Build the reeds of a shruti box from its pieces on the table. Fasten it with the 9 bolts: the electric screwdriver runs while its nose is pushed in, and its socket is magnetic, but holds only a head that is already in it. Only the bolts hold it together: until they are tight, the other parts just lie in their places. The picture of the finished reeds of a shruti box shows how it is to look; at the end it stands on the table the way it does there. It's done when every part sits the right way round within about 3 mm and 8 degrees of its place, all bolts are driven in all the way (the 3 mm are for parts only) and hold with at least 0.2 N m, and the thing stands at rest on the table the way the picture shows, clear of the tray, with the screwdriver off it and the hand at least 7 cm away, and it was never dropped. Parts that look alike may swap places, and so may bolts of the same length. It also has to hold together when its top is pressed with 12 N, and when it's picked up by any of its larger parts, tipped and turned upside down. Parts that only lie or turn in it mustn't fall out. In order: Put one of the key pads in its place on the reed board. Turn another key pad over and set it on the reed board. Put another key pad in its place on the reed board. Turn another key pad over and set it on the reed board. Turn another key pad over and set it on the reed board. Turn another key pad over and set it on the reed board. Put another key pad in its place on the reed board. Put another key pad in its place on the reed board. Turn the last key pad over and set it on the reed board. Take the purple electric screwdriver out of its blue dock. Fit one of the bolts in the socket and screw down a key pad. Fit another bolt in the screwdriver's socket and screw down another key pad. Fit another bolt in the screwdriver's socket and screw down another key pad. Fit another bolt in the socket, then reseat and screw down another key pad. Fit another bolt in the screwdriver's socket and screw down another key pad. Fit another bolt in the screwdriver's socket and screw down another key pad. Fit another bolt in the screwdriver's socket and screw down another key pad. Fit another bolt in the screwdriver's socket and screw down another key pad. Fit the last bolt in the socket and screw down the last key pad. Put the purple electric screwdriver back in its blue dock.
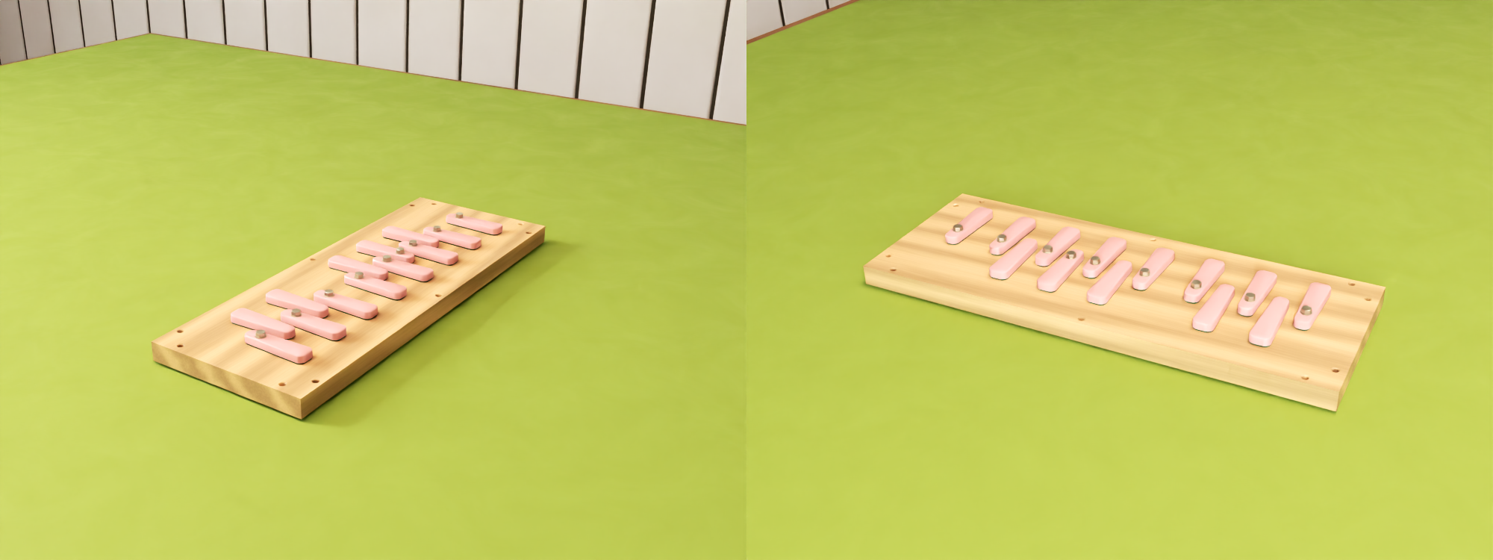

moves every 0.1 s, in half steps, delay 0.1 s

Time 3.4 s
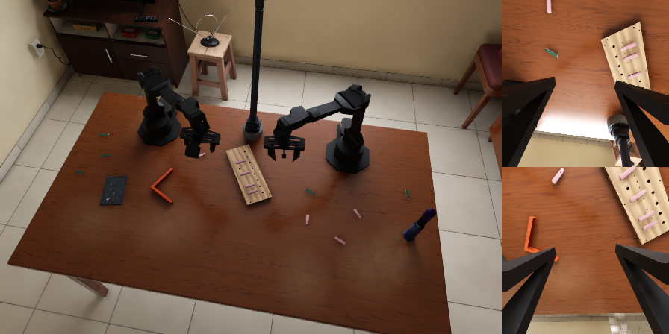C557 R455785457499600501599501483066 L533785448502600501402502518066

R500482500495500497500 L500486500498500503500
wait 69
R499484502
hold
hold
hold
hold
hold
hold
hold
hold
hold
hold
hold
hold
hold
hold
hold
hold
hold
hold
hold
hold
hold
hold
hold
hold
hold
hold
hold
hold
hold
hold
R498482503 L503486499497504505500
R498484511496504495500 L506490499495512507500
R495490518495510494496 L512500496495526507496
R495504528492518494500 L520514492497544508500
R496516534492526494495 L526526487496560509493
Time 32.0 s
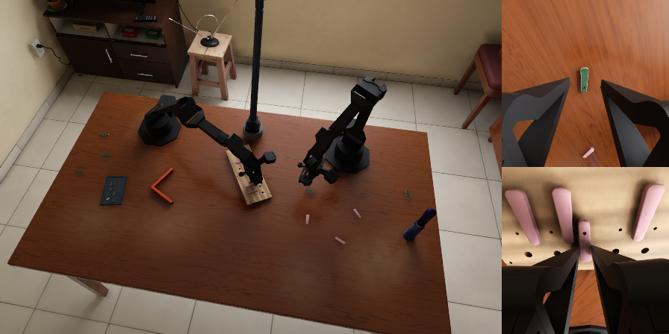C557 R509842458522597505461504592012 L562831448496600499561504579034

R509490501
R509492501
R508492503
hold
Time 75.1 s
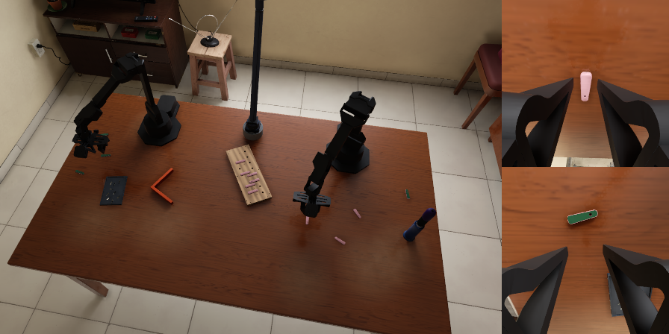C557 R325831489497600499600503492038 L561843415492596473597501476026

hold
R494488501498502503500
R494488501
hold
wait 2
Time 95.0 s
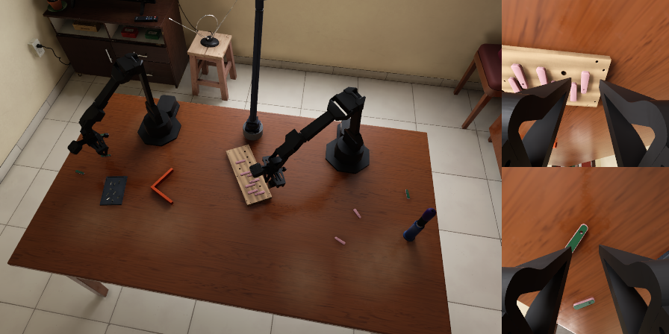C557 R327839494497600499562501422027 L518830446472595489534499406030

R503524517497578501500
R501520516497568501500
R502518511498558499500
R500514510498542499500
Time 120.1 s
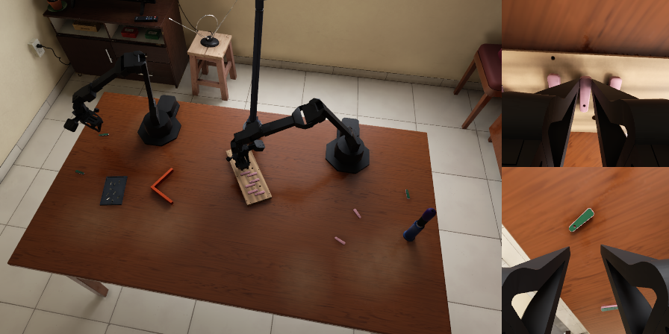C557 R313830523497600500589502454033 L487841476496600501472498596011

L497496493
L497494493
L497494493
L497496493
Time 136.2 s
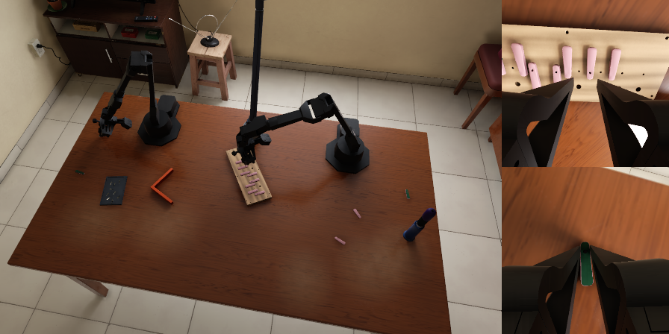C557 R313845528446584493478494597010 L494830477498600501472498596025

R479444488508486488500 L490372486505508518500
R471424485510486482500 L494362469513520533500
R466408489514480480500 L500372451522534549500
R464392489515472479500 L503380432523538565500
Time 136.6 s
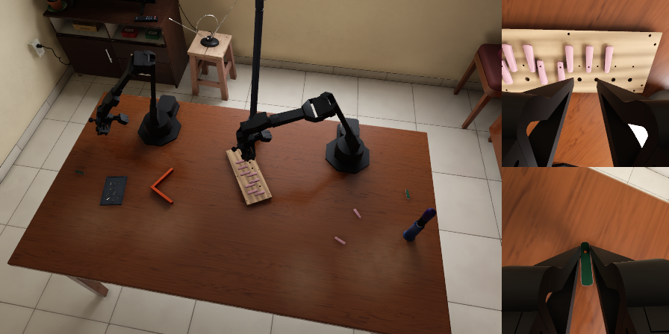C557 R311839527455589494469491595010 L494818475492599507480492598025

R467382487513468477500 L508388421518536576500
R477390467510456478500 L512384416508530583500
R486404442506442477500 L513376417496524587500
R495432409500426486500 L522374411485516585500
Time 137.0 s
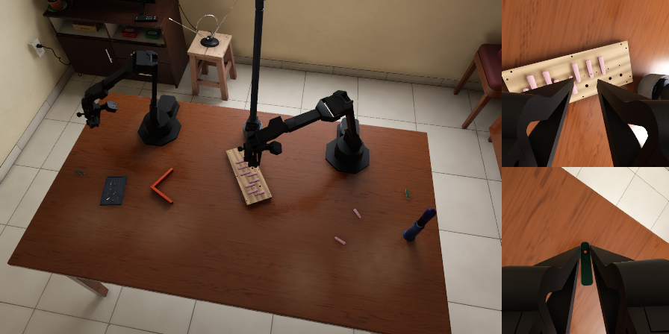C557 R308824525470595495449489585010 L495805463459589522509480598025

R503458383496416492500 L531378405476508581500
R510478369490412500500 L532394408472500568500
R518486362487410505500 L524414419473494557500
R526490360483410508500 L504446449481494538500
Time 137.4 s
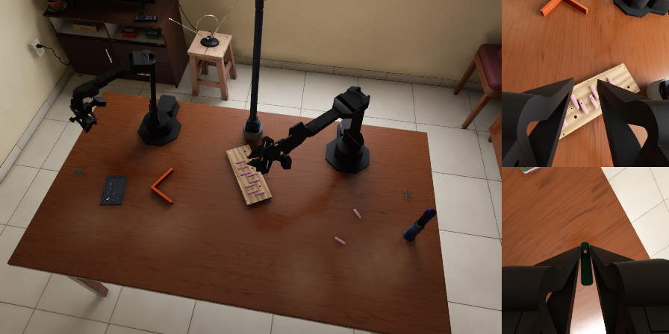C557 R310819509482597483416493553010 L500792448429569516521498598025

R534488363482410509500 L483474479
R541488366479412512500 L478486497
R545486368480412515500 L479492505
R551484370477414516500
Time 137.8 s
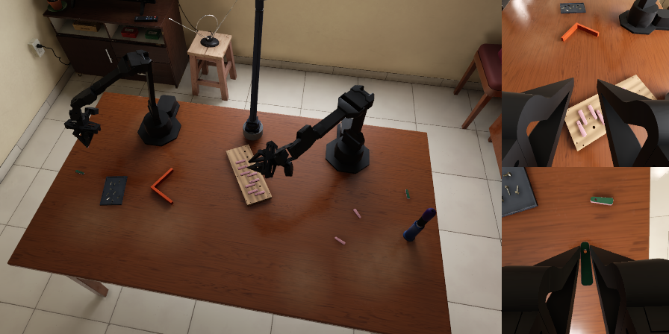C557 R316820489491594468400493505010 L498789443422561511518505598025

R555482370477414516500
R563482373474414516500
R571482376473414518500
R582482381470416518500
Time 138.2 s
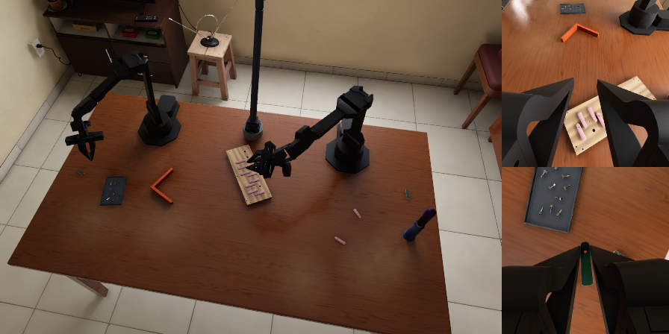C557 R326820470504590456411484458010 L497790444422561511518505598025

R587480385469418520500
R593476389466418521500
R596472392464418521500
R605470397462420520500
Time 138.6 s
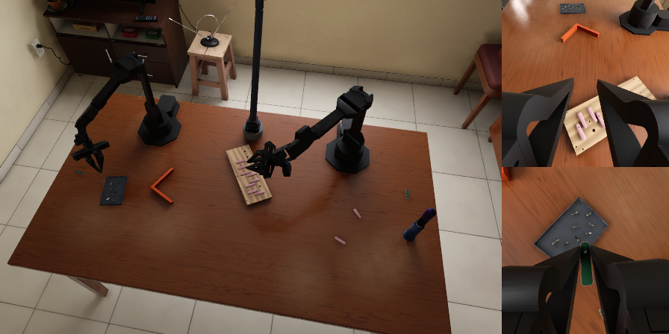C557 R341819453518584448442467426010 L497790444422561511518505598025

R610470403459420520500
R618468409456422521500
R624466415455424520500
R628466420452424520500
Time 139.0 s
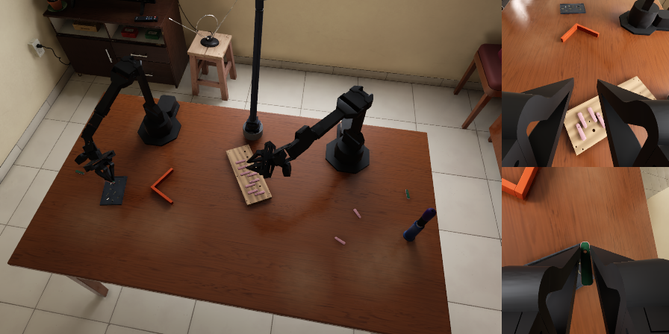C557 R359817440534576444484446417010 L497790444422561511518505598025

R631468425450426519500
R637468432448428520500
R641468437446428519500
R648464444441430518500
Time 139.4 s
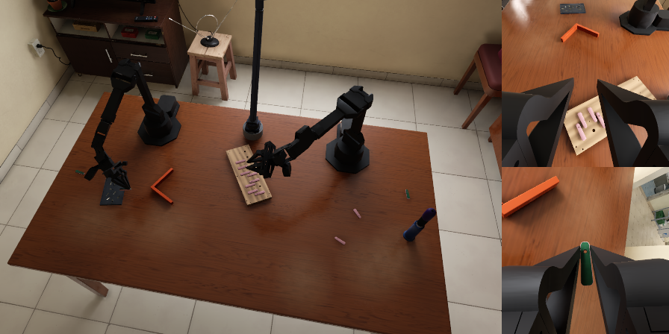C557 R380815430550566444524427435010 L497790444422561511518505598025

R652464452440432517500
R655462461438434516500
R656464467437436515500
R656464474435440513500
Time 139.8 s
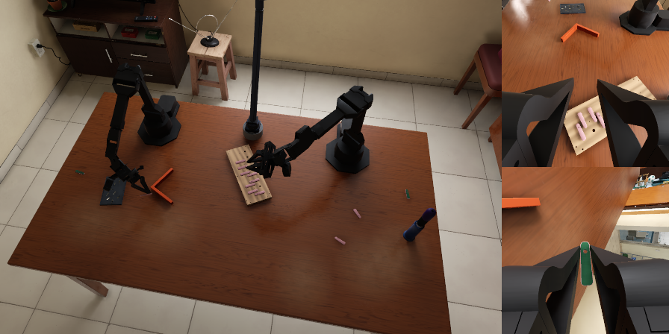C557 R404812424565555448550417475010 L497790444422561511518505598025

R656464481434442511500
R657462491433446510500
R656462498434446508500
R659462510432450507500
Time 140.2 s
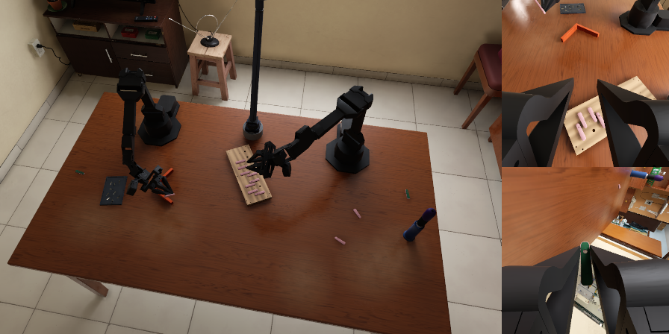C557 R428810422578544455558422523010 L497790444422561511518505598025

R657464518431452506500
R656466527430454503500
R654466533431456501500
R654466541430460500500
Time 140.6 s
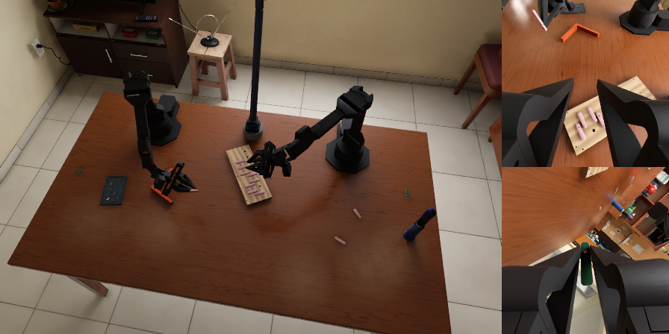C557 R452808426587533464549441564010 L497790444422561511518505598025

R654466548429462497500
R648468556431464498500
R639468559435468496500
R618470554442474496500
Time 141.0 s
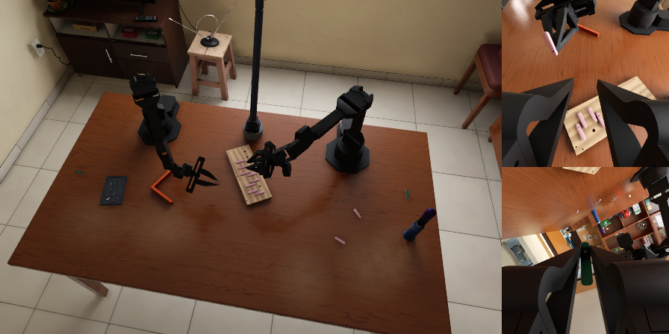C557 R475806435594523474532472590010 L497790444422561511518505598025

R598472548450480495500
R574474534463486494500
R553476522473490494500
R535476512480494494500
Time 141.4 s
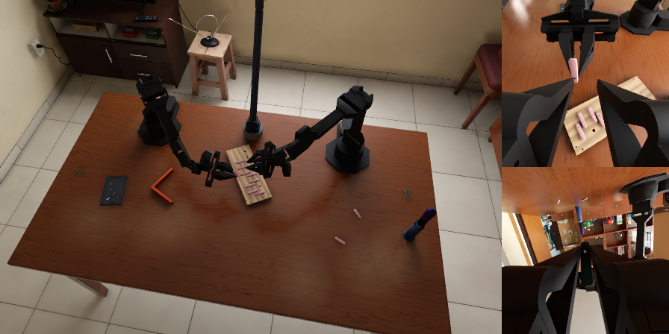C557 R490805443597517480521496598010 L497790444422561511518505598025

R524476507485496494500
R518474505
R515474503
hold
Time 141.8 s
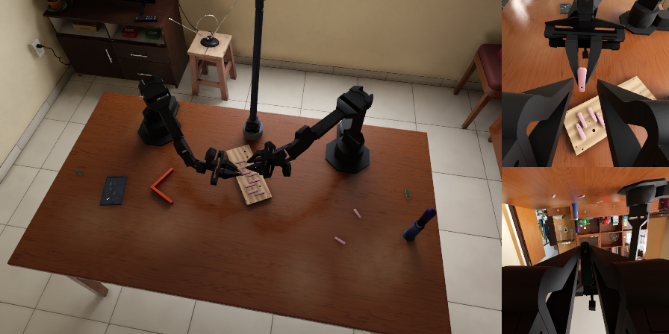C557 R493805445597516481519501598010 L497790444422561511518505598025

hold
hold
hold
R507474497
R503472499
R501472498
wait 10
L493486503
L486494503499500504500
L476502503501500503500
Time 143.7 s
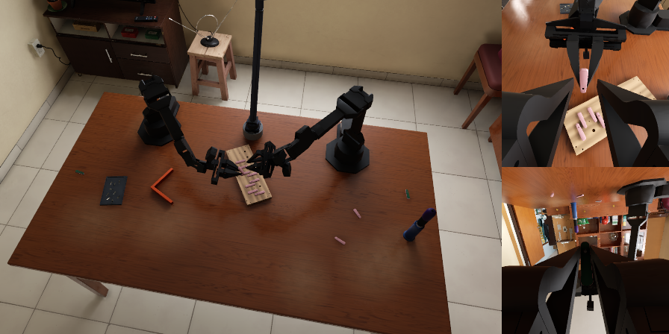C557 R493805445597515482518502598010 L497790444422561511518505598025

L469508503502500504500
L466506503502500504500
L472498502
L477490501499500504500
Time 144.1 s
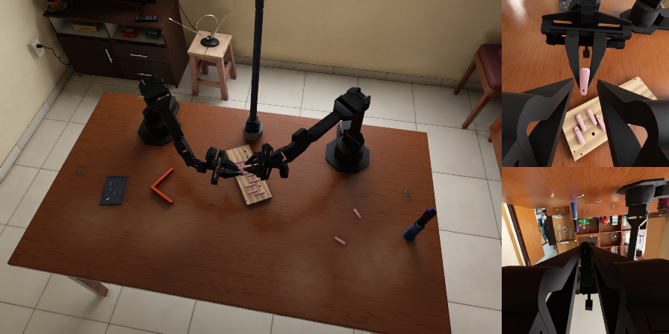C557 R493805445597515482518502598010 L494795444422562512518503598025

L483484500
hold
hold
hold
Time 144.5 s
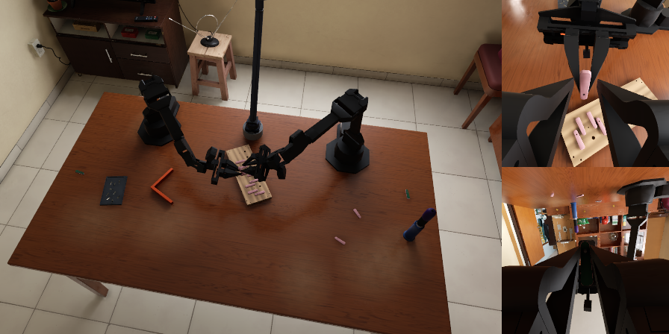C557 R493805445597515482518502598010 L493796444422562513518502598025

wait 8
L490480500
L484480501
L480482501
L478482504
L479482502
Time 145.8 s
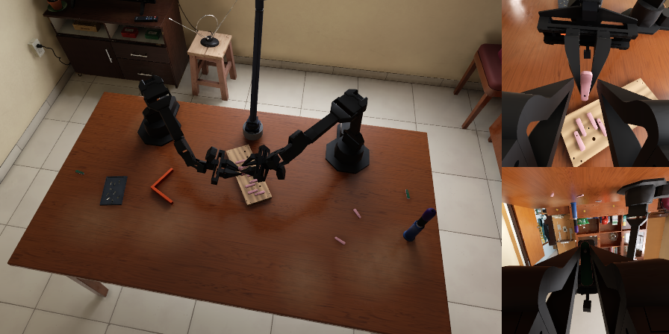C557 R493805445597515482518502598010 L492797444422562512518502598025

L482482502
hold
hold
hold
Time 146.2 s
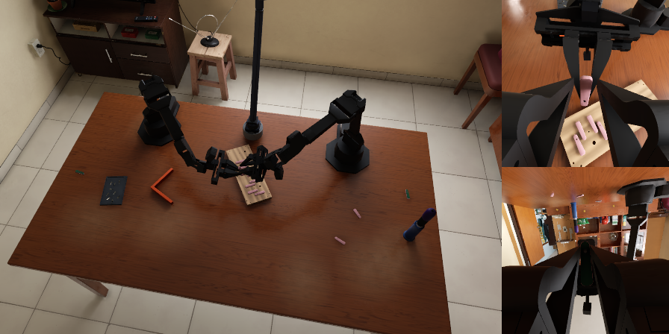C557 R493805445597515482518502598010 L490797444423562513518502598025

hold
hold
L492476502498500506474
hold
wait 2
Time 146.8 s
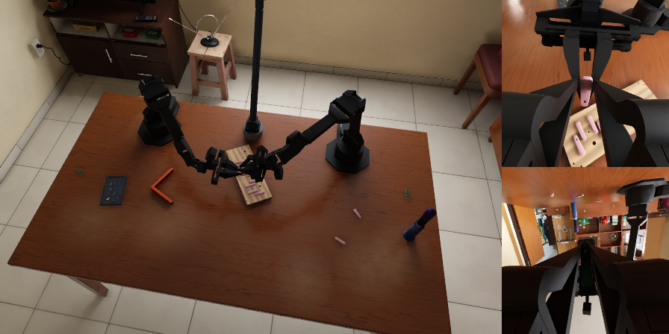C557 R493805445597515482518502598010 L490797444422562513518502598012

hold
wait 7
R501472498496500495518
hold
hold
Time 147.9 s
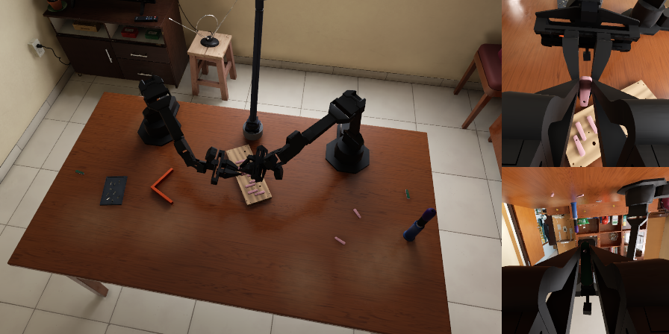C557 R493805445597515481518502598016 L490797444422562513518502598011

hold
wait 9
R497472501 L497474501
R483468503495500497500 L511464498
R461464504 L528454498494502505500
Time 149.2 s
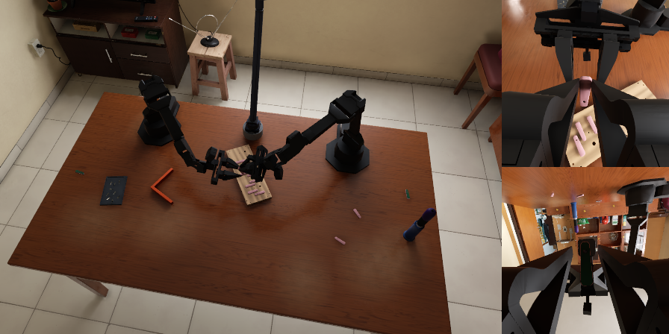C557 R493805445597515482518502598028 L490797444422562513518502598011

R426460502494502498500 L550444501486510503500
R396458489490502500500 L559446509473520501500
R378468462483504510500 L540482530459538496500
R371480440478504519500 L514520551448552491500
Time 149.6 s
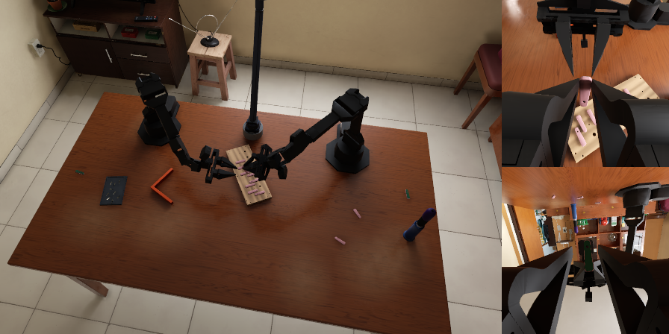C557 R482805445597517482518503598028 L496795445425564514525509596011

R368492431477504526500 L497540564443562488500
R365498431478504529504 L490542571440568488500
R364498433478504531500 L491546566440570488500
R361500438480504532500 L495544560442570489500
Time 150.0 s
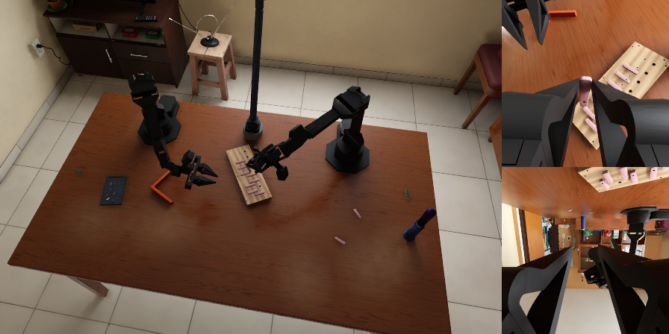C557 R462809436593530478519513597032 L497802454435574516556533576011

R357504443482504534500 L499542555444570490500
R354504451485504533500 L498542552446572490500
R353506457486506534500 L499542550446574490500
R351506466489506534500 L499540550446574490500
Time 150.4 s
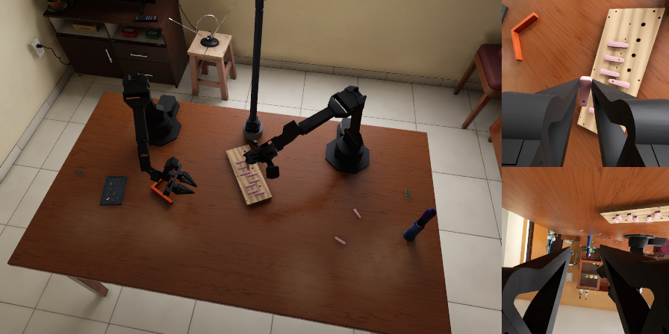C557 R439814428585546474517522596032 L497810462446583515581546535011

R351508470491508535503 L499536550447576493500
R349506476493508534500 L500534549450576492500
R347506482495508535496 L502534547451576493500
R347504489496508534500 L501532544452576492500
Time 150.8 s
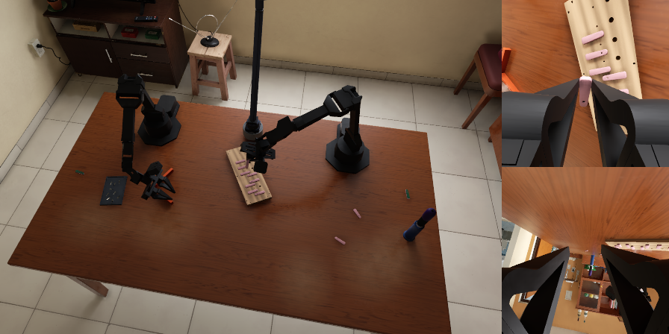C557 R416820425574561471516526595035 L497817470457590511588544485011

R346504498498510535500 L501530544452578492500
R344504504501510534500 L499530543452580492500
R342500510501512534500 L501528542455580491500
R343494516502512536500 L501524542455580491500
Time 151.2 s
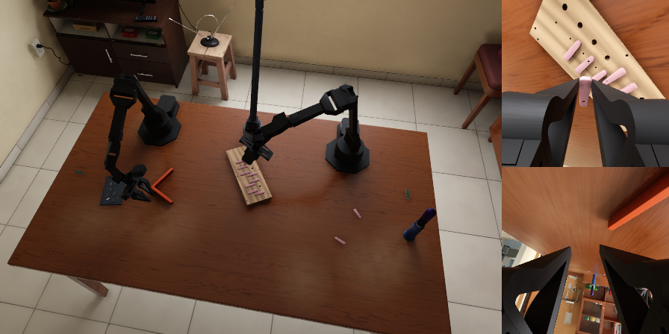C557 R392825426560574470515526595031 L498823477466594504573530439011

R343492523503512534500 L500520539457578492500
R345490527505512535504 L499522536460574492500
R346488533505512535500 L497534529467560495500
R346486537505512535500 L496546519478542497500
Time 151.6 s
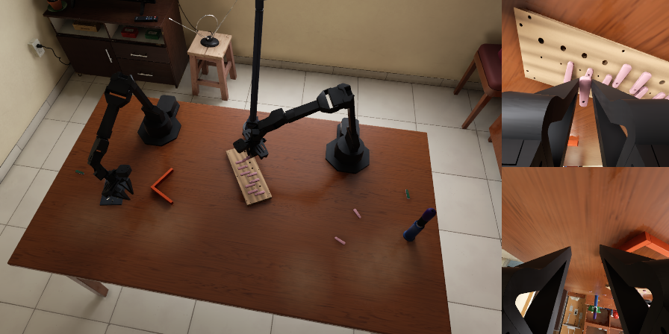C557 R369829431544585472517522596035 L498828483471596496541508409011

R348482544508512535500 L495548511
R348478548509514533500 L497540505494508501500
R351476555511514534500 L496524502
R352476563512514532500 L495512504
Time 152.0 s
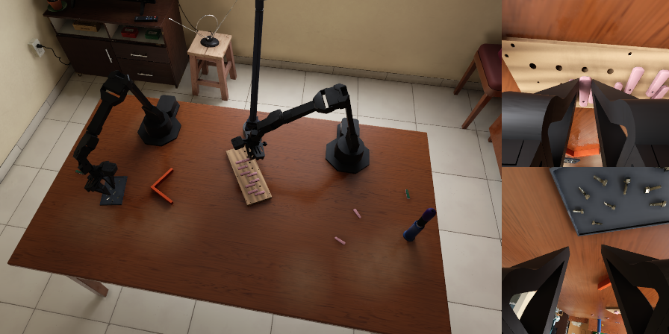C557 R346830440528593477519518597035 L498837484472596493530501404011

R355476573512514532503
R356476578513516531500
R360474583515516532500 L497494505
R370470583516516530496
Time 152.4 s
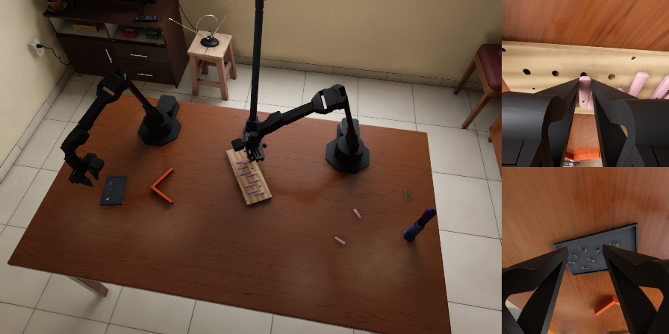C557 R325831452512598485524512597038 L498838484472596492530501404011

R389470577513514526500
R409472566511512522500
R432474550508508517500
R450474534504506515500
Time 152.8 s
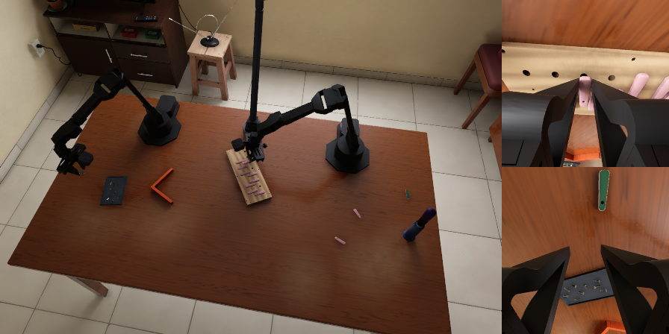C557 R309830465500600495529505596034 L498839484473596492530501404011

R465474519
R473476511499504509500
hold
hold
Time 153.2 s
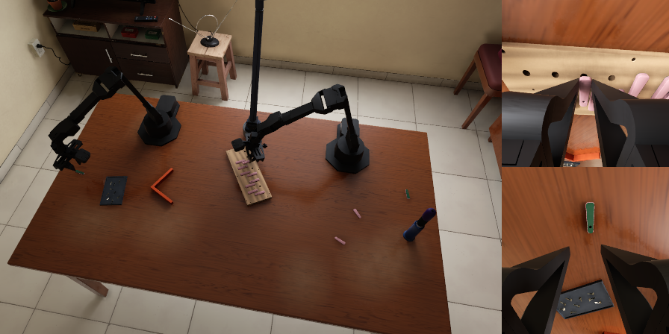C557 R305830469497600498530503595034 L498839484473596492530501404011

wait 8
R488476496
hold
L494494505
L494498505501498503500
L493500507
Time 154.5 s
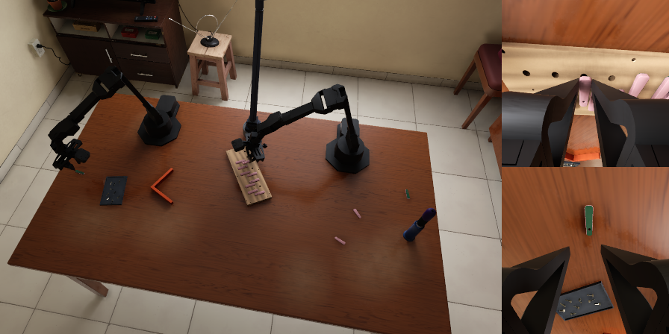C557 R305830469497600498530503595034 L498839484473596492530501405011

L494500505
hold
hold
hold
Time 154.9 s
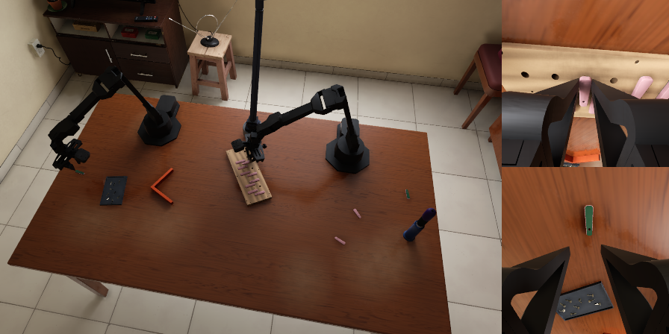C557 R305830469497600498530503595034 L498840484473596492530501405011

hold
hold
hold
hold
L495492504
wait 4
L495494504
L494496505
L494498505
L495500504
L497500505
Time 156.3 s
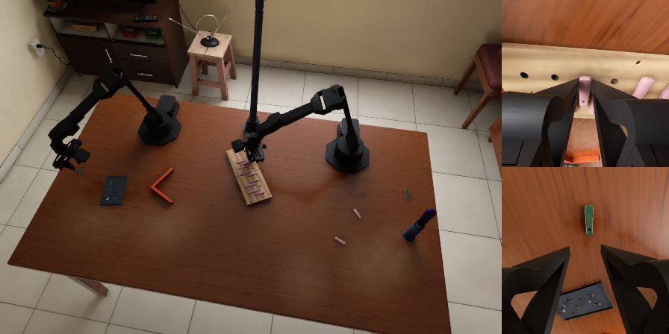C557 R305829469497600498531503595034 L498841484473596492531501405011

L497500505
L497498505
L497498505
L497498505
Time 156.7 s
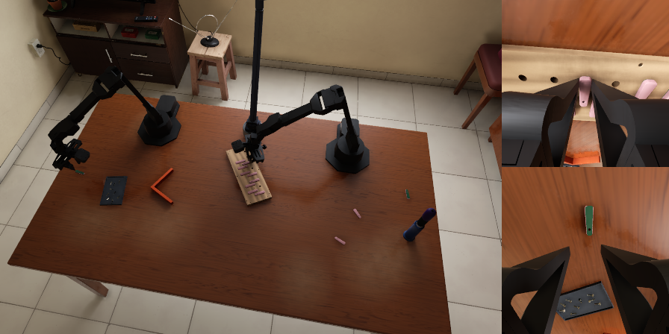C557 R305829469497600498531503595034 L498842484472596492531501405011

hold
L497498505499500502500
hold
hold
hold
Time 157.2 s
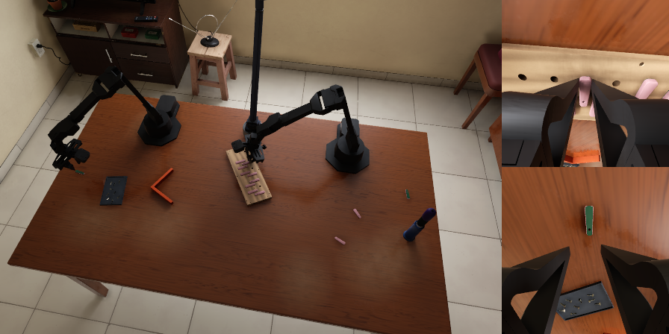C557 R305829469496600498531503595034 L498842484472596492531501405011

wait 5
L498498506502500501514
L498498506502500501512
hold
hold
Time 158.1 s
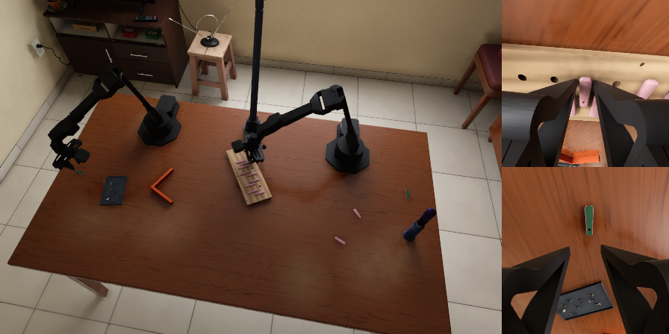C557 R305829469496600498531503595034 L497842485472596492531501405024

hold
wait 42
R492486497497508505500 L494476501499500504500
R496496499499518502500 L489446502500500507504
R494502501497536501500 L501424503500502507500
